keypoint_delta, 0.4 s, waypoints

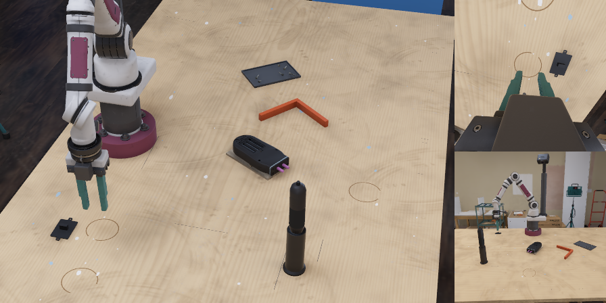R -297 1081 1243, 1 100 0, -99 1 14, 30. Camera 1160, -1 60 80, 100 1 0

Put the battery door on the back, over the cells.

R431517504496500494498498503
